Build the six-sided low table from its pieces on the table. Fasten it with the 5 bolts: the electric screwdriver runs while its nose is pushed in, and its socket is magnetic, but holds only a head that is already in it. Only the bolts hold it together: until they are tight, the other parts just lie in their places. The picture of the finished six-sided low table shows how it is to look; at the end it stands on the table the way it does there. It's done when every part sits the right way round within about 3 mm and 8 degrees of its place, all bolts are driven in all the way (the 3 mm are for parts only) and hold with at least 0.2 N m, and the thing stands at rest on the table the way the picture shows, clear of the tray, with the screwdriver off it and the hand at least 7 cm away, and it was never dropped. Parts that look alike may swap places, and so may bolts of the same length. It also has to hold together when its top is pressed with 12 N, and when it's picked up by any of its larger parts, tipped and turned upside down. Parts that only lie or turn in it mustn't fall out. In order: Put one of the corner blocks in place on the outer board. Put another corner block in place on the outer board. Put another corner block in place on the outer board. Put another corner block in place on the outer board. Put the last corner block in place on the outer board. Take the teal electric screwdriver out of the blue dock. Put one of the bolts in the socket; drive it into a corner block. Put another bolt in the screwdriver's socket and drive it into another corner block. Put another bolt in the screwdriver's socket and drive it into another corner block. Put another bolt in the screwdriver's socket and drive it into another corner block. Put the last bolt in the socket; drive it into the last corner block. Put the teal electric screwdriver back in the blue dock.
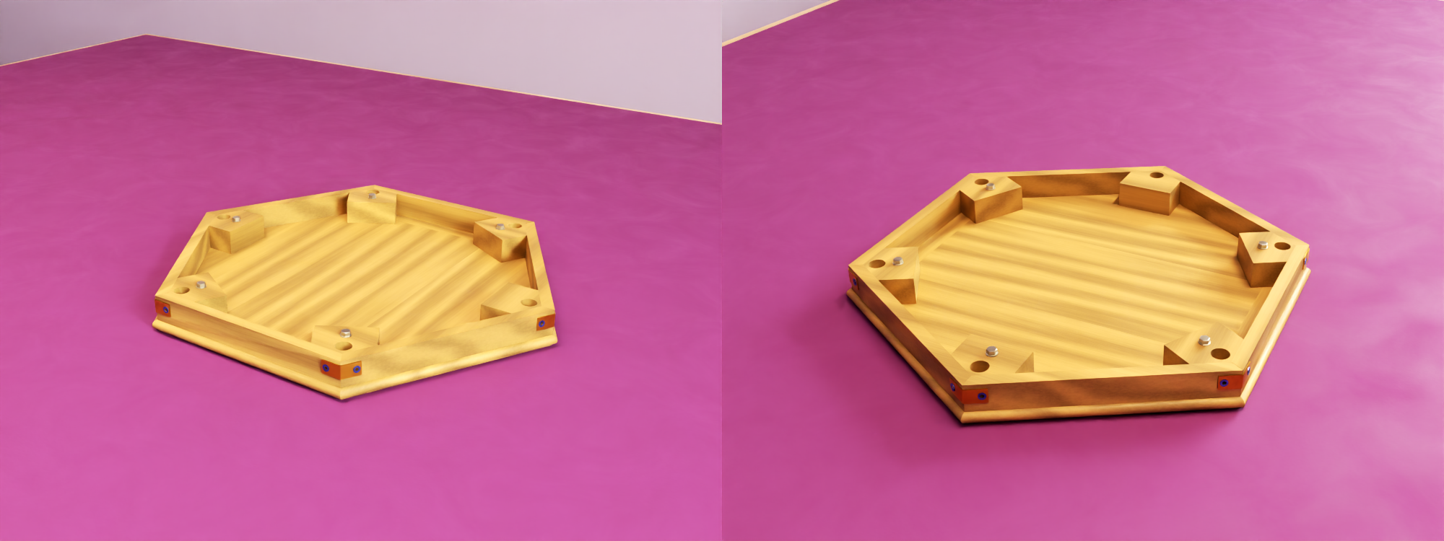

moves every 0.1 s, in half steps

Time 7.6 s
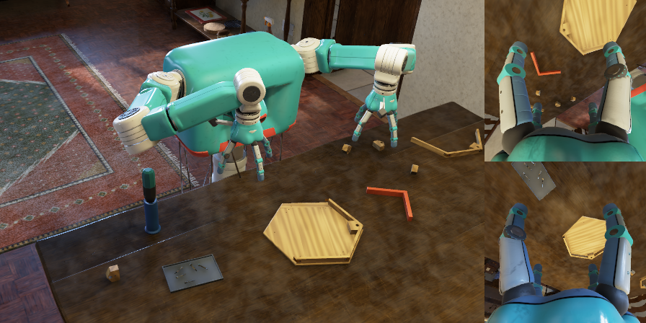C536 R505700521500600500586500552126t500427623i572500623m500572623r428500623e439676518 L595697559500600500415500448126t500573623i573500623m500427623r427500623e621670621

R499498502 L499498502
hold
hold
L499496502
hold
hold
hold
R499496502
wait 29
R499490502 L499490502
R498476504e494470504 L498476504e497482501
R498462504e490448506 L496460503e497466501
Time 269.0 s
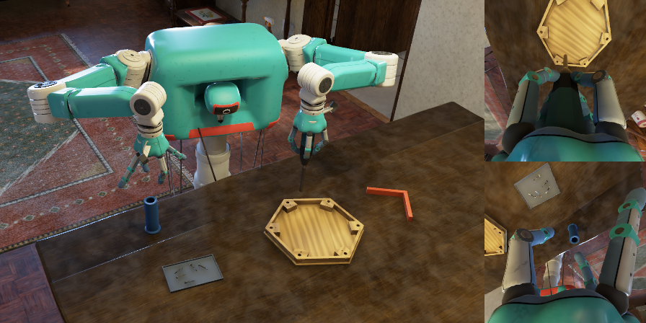C536 R446709517500600500434500575049t500469623i593500611m500531623r405500610e380672542 L547705543500600500600500490026t500519622i520500622m500480623r480500622e599665591

Li460497466m499542465r542497464
Li460497466m499542465r542497464
Li460497466m499542465r542497464
Li460497466m499542465r542497464
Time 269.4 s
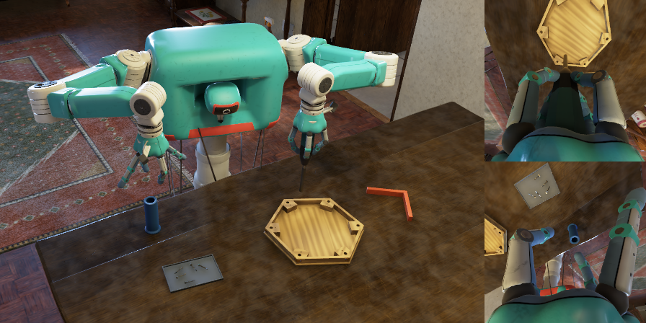C536 R446709517500600500434500575049t500469623i593500611m500531623r405500610e380672542 L547705543500600500600500490026t500519622i520500622m500480623r480500622e599665591

Li460497466m499542465r542497464
Li460497466m499542465r542497464
Li460497466m499542465r542497464
Li460497466m499542465r542497464
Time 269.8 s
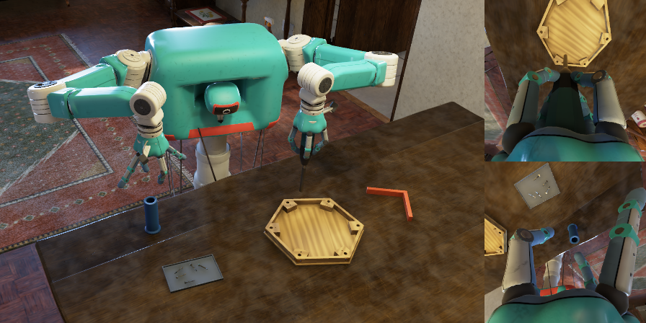C536 R446709517500600500434500575049t500469623i593500611m500531623r405500610e380672542 L547705543500600500600500490026t500519622i520500622m500480623r480500622e599665591

Li460497466m499542465r542497464
Li460497466m499542465r542497464
Rt500495501m500505501 Li460497466m499542465r542497464
Rt500482503m500518503 Li460497466m499542465r542497464
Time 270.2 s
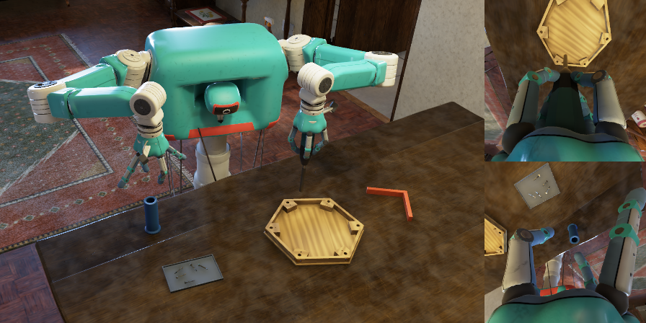C536 R446709517500600500434500575050t500468624i593500611m500531624r405500610e380672542 L547705543500600500600500490026t500519622i520500622m500480623r480500622e599665591

Rt500468502m500532502 Li460497466m499542465r542497464
Rt500468500i502500498m500536499 Li460497466m499542465r542497464
Rt500475497m500527497 Li460497466m499542465r542497464
Rt500486496 Li460497466m499542465r542497464
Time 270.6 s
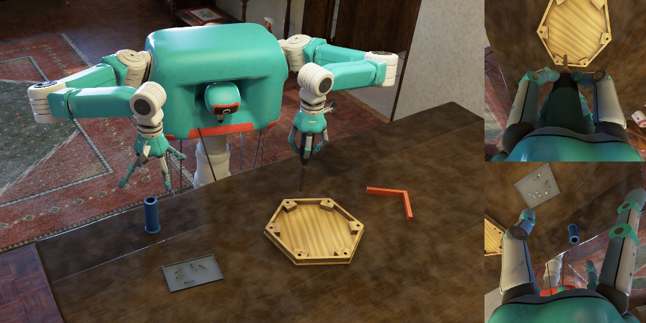C536 R446709517500600500434500575120t500433625i593500612m500567625r405500610e380672542 L547705543500600500600500490026t500519622i520500622m500480623r480500622e599665591

Rt500493498i502500498m500506498 Li460497466m499542465r542497464
Rt500498499m500502499 Li460497466m499542465r542497464
R502498501t500503500i504500496m500498499r499500499 L499494502500502500500i460497466m499542465r542497464
R510516493t500513500m500489500 L491500502494518505500i460497466m499542465r542497464
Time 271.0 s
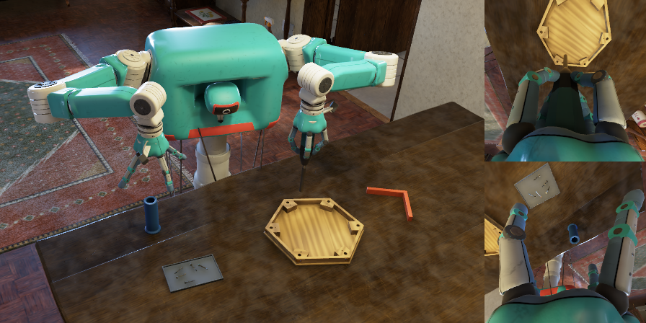C536 R446709517500600500434500575126t500428623i592500613m500572624r405500610e380672541 L547705543500600500599500490026t500519622i520500622m500480623r480500622e599665591

R523538486500502500500m500489500 L481508501486540511500i460497466m499542465r542497464
R536558477t500511499m500489499 L473516498483558516500i460497466m499542465r542497464
R544570471t500507499m500490499 L467518499479570521500i460497466m499542465r542497464
R543576467t500505500m500490500 L463516498477576522500i460497466m499542465r542497464
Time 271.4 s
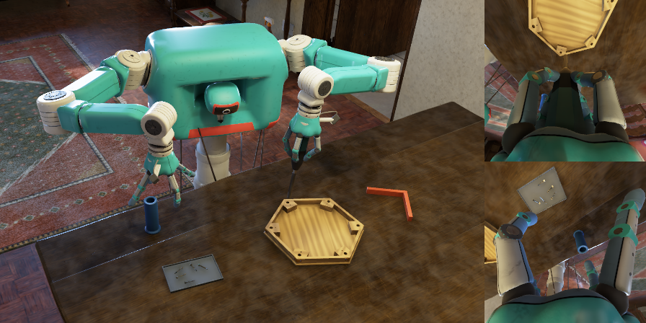C536 R454722512499600500434499575102t500442623i592500612m500558623r405500610e387678538 L541709542486599491587507451026t500519622i520500622m500480623r480500622e603671593

R541576466t500505500m500488500 L461516499477576520500i460497466m499542465r542497464
R543578469t500505500m500488500 L459518498475576520500i460497466m499542465r542497464
R543578467t500507500m500488497 L459520496470576518500i460497466m499542465r542497464
R540570470t500508500m500488493 L461520497462572516500i460497466m499542465r542497464
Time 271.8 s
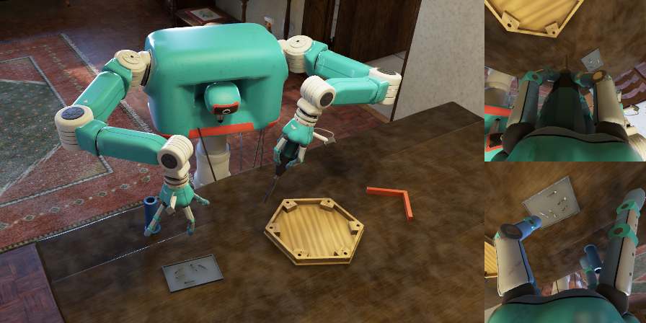C536 R462737505499600500434499576086t500447623i592500612m500546623r405500610e398688534 L532713541467594487550506414026t500519622i520500622m500480623r480500622e605681594

R535562475t500508500m500487489 L459520498456570514500i460497466m499542465r542497464
R529550479t500508499m500488491 L459520498452568513500i460497466m499542465r542497464
R522538481499500498500t500507497m500489494 L461522499452564513500t500472481i460497466m499542465r542497464
R514522489t500509493m500489498 L465520498455560512500i460497466m499542465r542497464
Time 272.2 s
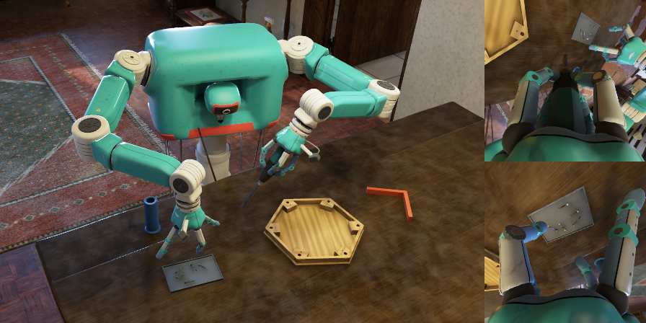C536 R470751498500600500434500575058t500458622i592500612m500529612r406500610e407694534 L522719540446581479496473404026t500519622i520500622m500480623r480500622e605693596

Rt500511490m500490499 L471516498459554511500i460497466m499542465r542497464
Rt500512491m500487499 L475510499468542509500i460497466m499542465r542497464
Rt500510494m500492499 L482508499475532507500i460497466m499542465r542497464
Rt500507498 L489504501484520506500i460497466m499542465r542497464
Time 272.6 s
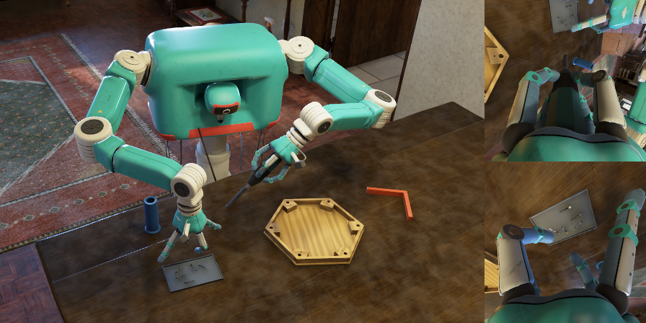C536 R471753498500600500434500575032t500472612i592500612m500517611r406500610e407694534 L516723539433572480468449420026t500519622i520500622m500480623r480500622e604701597

Rt500505500m500496500 L495498503493508502500i460497466m499542465r542497464
Rt500505500 Li460497466m499542465r542497464
Rt500507500 Li460497466m499542465r542497464
Li460497466m499542465r542497464
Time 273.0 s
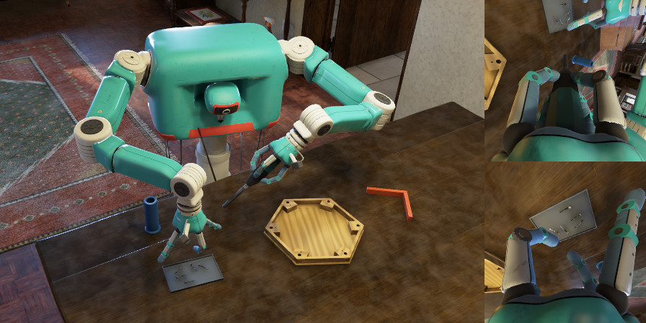C536 R470753498500600500434500575022t500479611i592500612m500514611r405500610e407694534 L516723539432571480466446423026t500519622i520500622m500480623r480500622e604702597

Rt500505500 L501496502i460497466m499542465r542497464
Rt500505500 Li460497466m499542465r542497464
Rt500505500 Li460497466m499542465r542497464
Rt500501499m500497499 Li460497466m499542465r542497464
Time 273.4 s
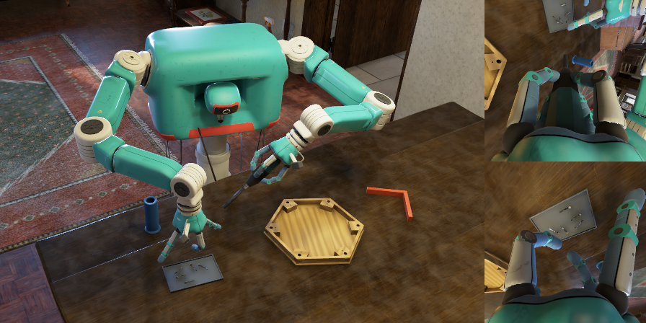C536 R470753498500600500434500575016t500484611i592500612m500513611r405500610e407694534 L516723539432571480466446423026t500519622i520500622m500480623r480500622e604702597

Rt500503497i502500498m500493496r501500500 Li460497466m499542465r542497464
Rt500501500i503500497m500500501r498500498 Li460497466m499542465r542497464
Rm500502501r497500497 Li460497466m499542465r542497464
Rr497500497 Li460497466m499542465r542497464
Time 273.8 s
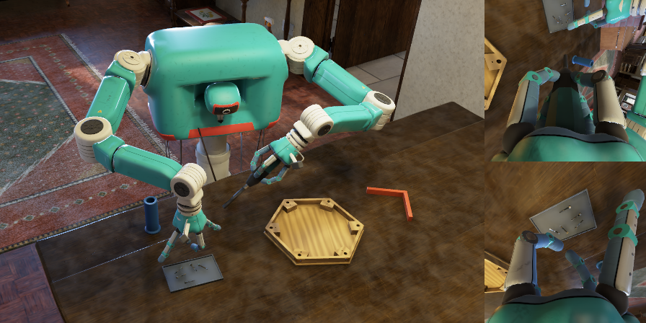C536 R470753498500600500434500576010t500487610i592500612m500510610r407500612e407694534 L516723539432571480466446423026t500519622i520500622m500480623r480500622e604702597

Ri503500497r497500497 Li460497466m499542465r542497464
Rr497500497 Li460497466m499542465r542497464
Li460497466m499542465r542497464
Li460497467m499542465r542497464
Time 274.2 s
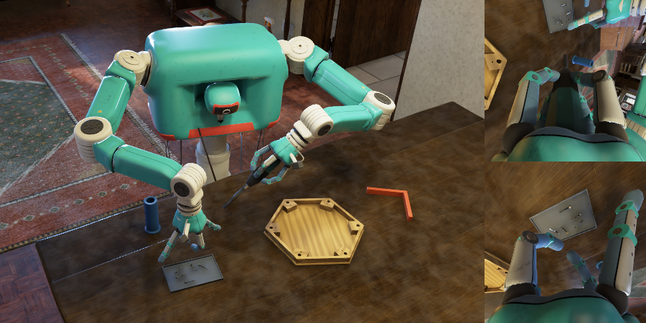C536 R470753498500600500434500576013t500487611i591500613m500513611r407500611e407694534 L516723539432571480466446423026t500519622i520500622m500480623r480500622e604702597

Li460497467m499542465r542497464
Li460497467m499542465r542497464
Li460497466m499542465r542497464
Li460497466m499542465r542497464
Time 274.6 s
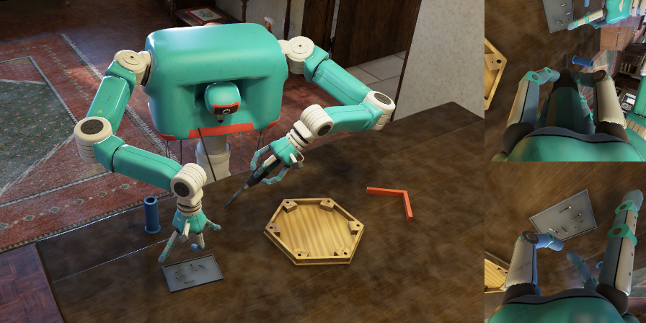C536 R470753498500600500434500576013t500487611i591500613m500513611r407500611e407694534 L516723539432571480466446423026t500519622i520500622m500480623r480500622e604702597

Li460497467m499542465r542497464
Li460497467m499542465r542497464
Li460497467m499542465r542497464
Li460497467m499542465r542497464
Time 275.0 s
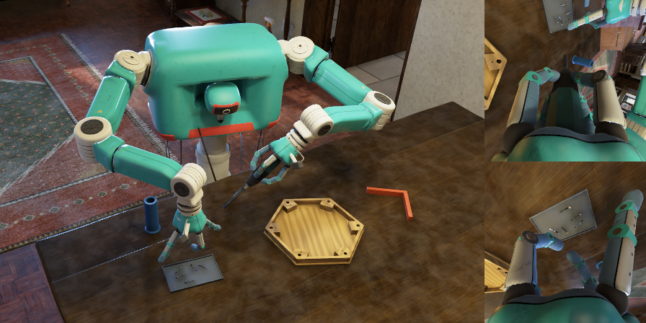C536 R471753498500600500434500576013t500487611i591500613m500513611r407500611e407694534 L516723539432571480466446423026t500519622i520500622m500480623r480500622e604702597

Li460497467m499542465r542497464
Li460496467m499542465r542497464
Li460496467m499542465r542497464
Li460496467m499542465r542497464
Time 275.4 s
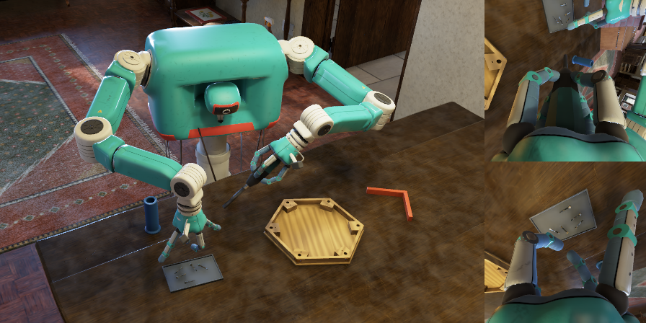C536 R471753498500600500434500576013t500487611i591500613m500513611r407500611e407694534 L516723539432571480466446423026t500519622i520500622m500480623r480500622e604702597

Li460496467m499542465r542497464
Li460496467m499542465r542497464
Li460496467m499542465r542497464
Li460496467m499542465r542497464
Li460496467m499542465r542497464
Li460496467m499542465r542497464
Li460496467m499542465r542497464
Li460496467m499542465r542497464
Li460496466m499542464r542497464
Li460496466m499542464r542497464
Li460496466m499542464r542497463
Li460496467m499542465r542497464
Li460496467m499542465r542497464
R494508500500504500500 Li460496466m499542464r542497464
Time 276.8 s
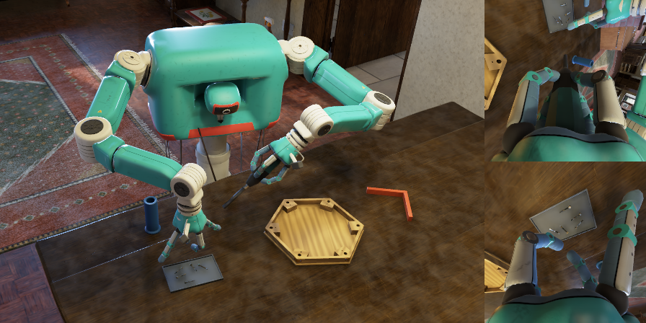C536 R470753498500600500434500576013t500487611i591500613m500513611r407500611e407694534 L516723539432571480466446423026t500519622i520500622m500480623r480500622e604702597

R487528496500512500500 Li460496466m499542464r542497463
R481540494500518500500 Li460496466m499542464r542497463
R481542494500520500500 Li460496466m499542464r542497463
R481536494498518501500 Li460496466m499542464r542497463
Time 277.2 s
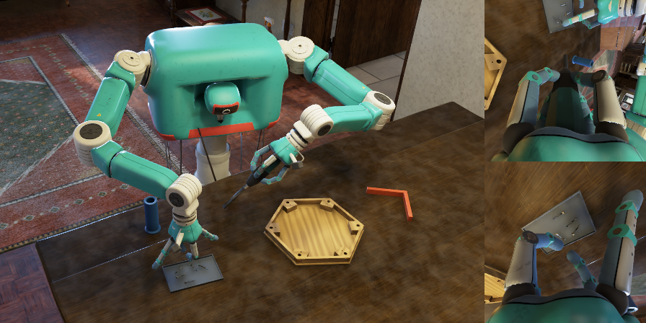C536 R467761496500600500444500583013t500487611i591500613m500513611r407500611e406698535 L516723539432571480466446423026t500519622i520500622m500480622r480500622e604702597

R482528497498516501500 Li460496466m499542464r542496463
R485516500500510500500 Li460496466m499542464r542496463
Li460496466m499542464r542496463
Li460496466m499542464r542496463
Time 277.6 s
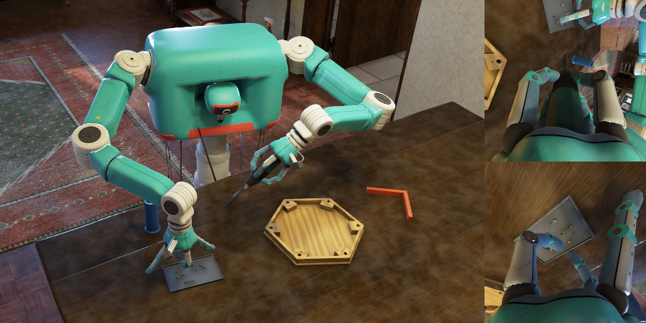C536 R464765496500600500450500587013t500487611i591500613m500513611r407500611e404701535 L516723539432571480466446423026t500519622i520500622m500480622r480500622e604702597

R499498502 Li460496466m499542464r542496463
R499498502 Li460496466m499542464r542496463
Li460496466m499542464r542496463
Li460496466m499542464r542496463
Li460496466m499542464r542496463
Li460496466m499542464r542496463
Li460496466m499542464r542496463
Lt500473481i460496466m499542464r542496463
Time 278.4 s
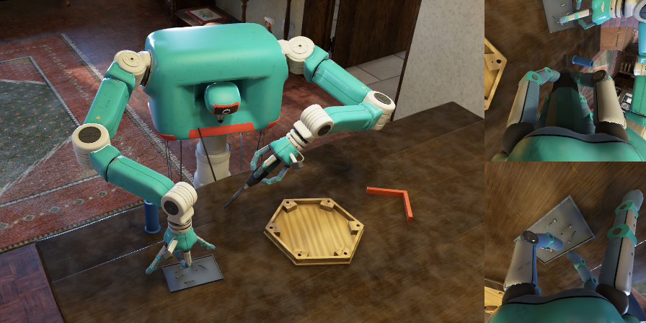C536 R464765496500600500450500587013t500487611i591500613m500513611r407500611e405701535 L516723539432571480466446423026t500519622i520500622m500480622r480500622e604702597

Li460496466m499542464r542496463
Li460496466m499542464r542496463
Li460496466m499542464r542496463
Li460496466m499542464r542496463
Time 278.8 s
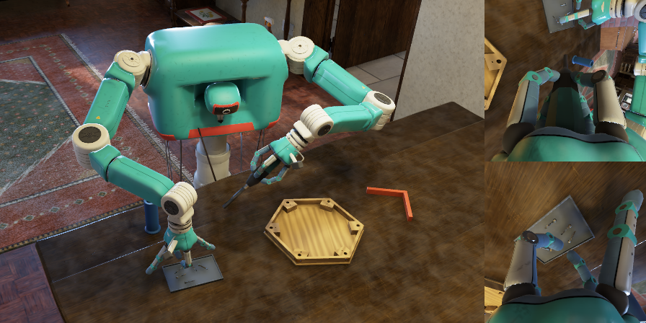C536 R464765496500600500450500587013t500487611i591500613m500513611r407500611e405701535 L516723539432571480466446423026t500519622i520500622m500480622r480500622e604702597

Li460496466m499542464r542496463
Li460496466m499542464r542496463
Li460496466m499542464r542496463
Li460496466m499542464r542496463
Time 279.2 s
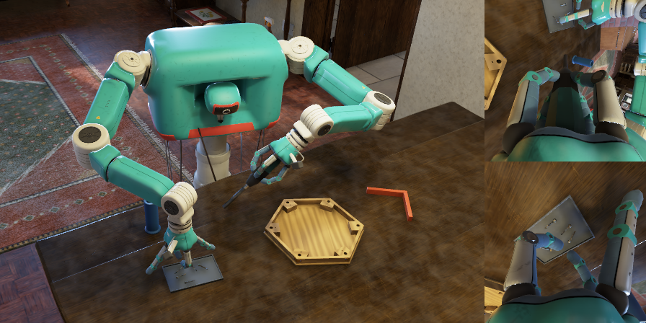C536 R464765496500600500450500587013t500487611i591500613m500513611r407500611e405701535 L516723539432571480466446423026t500519622i520500622m500480622r480500622e604702597

Li460496466m499542464r542496463
Li460496466m499542464r542496463
Li460496466m499542464r542496463
Li460496466m499542464r542496463
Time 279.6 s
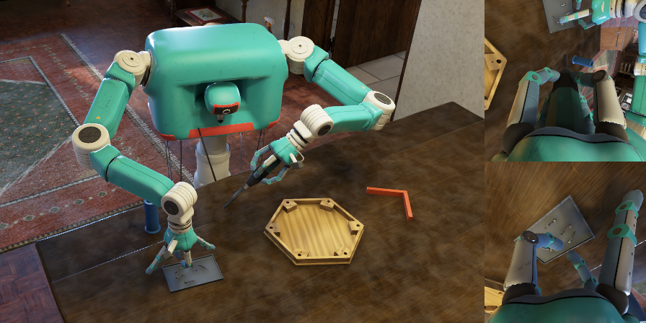C536 R464765496500600500450500587013t500487611i591500613m500513611r407500611e405701535 L516723539432571480466446423026t500519622i520500622m500480622r480500622e604702597

Li460496466m499542464r542496463
Li460496466m499542464r542496463
Li460496466m499542464r542496463
Li460496466m499542464r542496463
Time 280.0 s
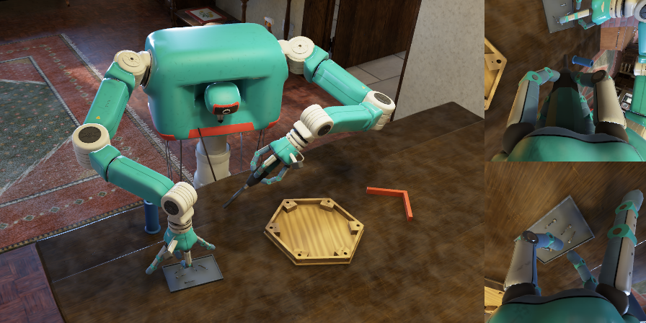C536 R464765496500600500450500587013t500487611i591500613m500513611r407500611e405701535 L516723539432571480466446423026t500519622i520500622m500480622r480500622e604702597

Li460496466m499542464r542496463
Li460496466m499542464r542496463
Li460496466m499542464r542496463
Li460496466m499542464r542496463
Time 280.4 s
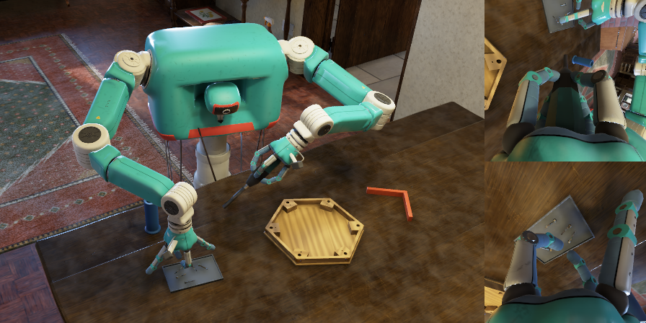C536 R464765496500600500450500587013t500487611i591500613m500513611r407500611e405701535 L516723539432571480466446423026t500519622i520500622m500480622r480500622e604702597

Li460496466m499542464r542496463
Li460496466m499542464r542496463
Li460496466m499542464r542496463
Li460496466m499542464r542496463
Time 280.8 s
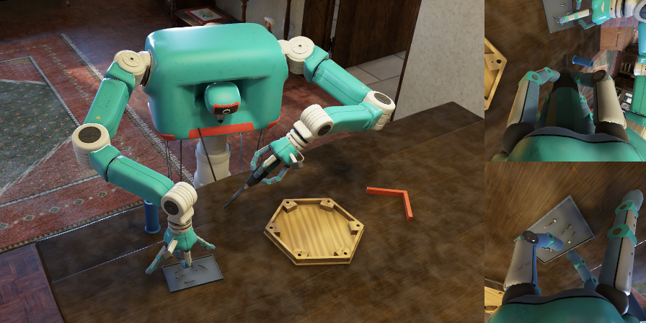C536 R464765496500600500450500587013t500487611i591500613m500513611r407500611e405701535 L516723539432571480466446423026t500519622i520500622m500480622r480500622e604702597

Li460496466m499542464r542496463
Li460496466m499542464r542496463
Li460496466m499542464r542496463
Li460496466m499543464r542496463
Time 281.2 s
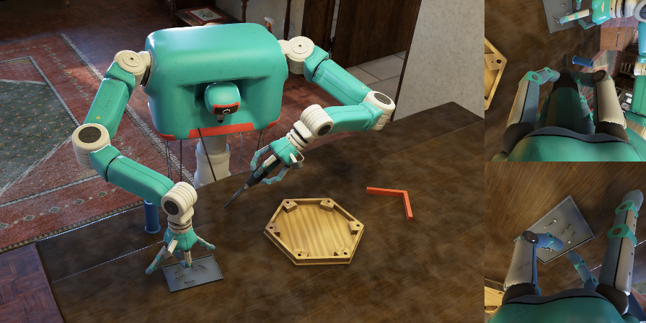C536 R464765496500600500450500587013t500487611i591500613m500513611r407500611e405701535 L516723539432571480466446423026t500519622i520500622m500480622r480500622e604702597

Li460496466m499543464r542496463
Li460496466m499542464r542496463
Li460496466m499542464r542496463
R499502502 Li460496466m499542464r542496463
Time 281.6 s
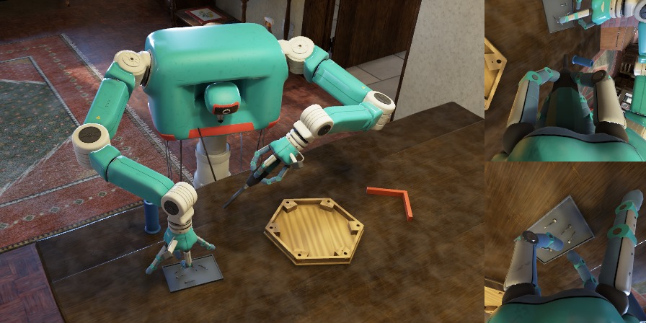C536 R464765496500600500450500587013t500487611i591500613m500513611r407500611e405701535 L516723539432571480466446423026t500520622i520500622m500480622r480500622e604702597

R501522502 L498496499i460496466m499542464r542496463
R503540503500496500500 L496494499501500498500i460496466m499542464r542496463
R503544503 Li460496466m499542464r542496463
R501538502499496498500 Li460496466m499542464r542496463
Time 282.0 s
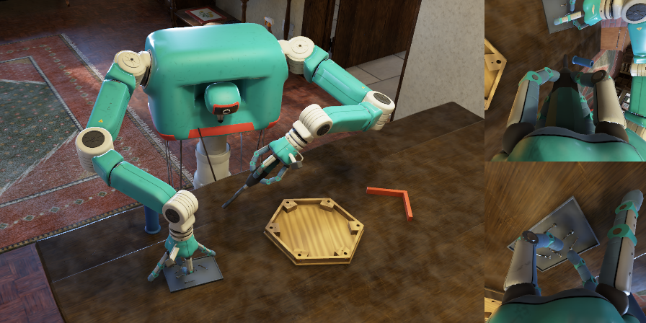C536 R465773496499600500449500586013t500487611i591500613m500513611r407500611e406705536 L515723539433571480466446423026t500520622i520500622m500480622r480500622e604702596

R501532502 L499496502i460496466m499542464r542496463
R499522502500498500500 Li460496466m499542464r542496463
R499510502 L499496502i460496466m499542464r542496463
Li460496466m499542464r542496463
